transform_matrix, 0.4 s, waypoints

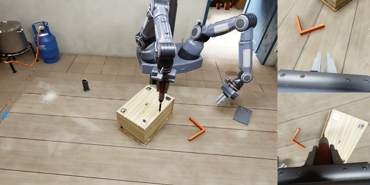R 571 -217 355, -1 0 -100, -42 -91 0, 32. L 485 202 111, 11 -61 -78, -99 1 -14, 12. Base. Camera 1309 -476 1033, -73 14 -67, 18 98 1
right matrix: 0.906 -0.424 -0.009 0.571 -0.424 -0.906 0.004 -0.217 -0.010 0.000 -1.000 0.355; gripper: 0.032
left matrix: -0.092 -0.990 0.106 0.485 -0.789 0.007 -0.614 0.202 0.607 -0.140 -0.782 0.111; gripper: 0.012
base: 0.000 0.000 0.000

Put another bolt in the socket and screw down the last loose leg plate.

right matrix: 0.906 -0.424 -0.005 0.606 -0.424 -0.906 0.005 -0.286 -0.006 -0.002 -1.000 0.347; gripper: 0.022
left matrix: -0.156 -0.982 0.108 0.496 -0.969 0.131 -0.209 0.306 0.191 -0.137 -0.972 0.089
